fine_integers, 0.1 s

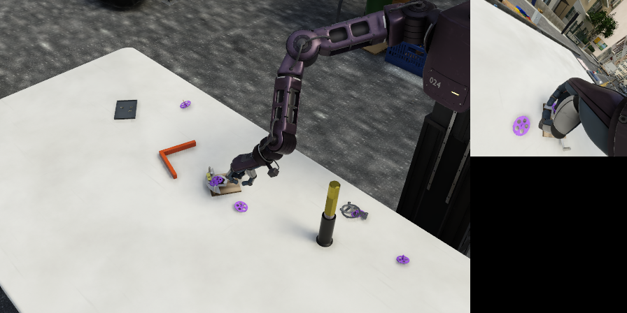R 567 -280 102, 5 -5 -100, 70 -71 8, 3, tips 15 28 91, 15 51 91, 6 36 63, -8 34 55, -18 33 50. Base. Camera 1210 578 1164, -44 -60 -66, -81 59 1
56722,-28047,10157,28435,11589,466,276,1481,2803,9071,1523,5064,9148,555,3615,6265,-793,3405,5503,-1793,3269,5009,0,0,0

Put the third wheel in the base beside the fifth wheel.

56439,-28238,9577,28195,11488,701,268,1488,2810,9071,1491,5108,9215,554,3617,6277,-794,3415,5473,-1776,3279,4933,2,-13,0
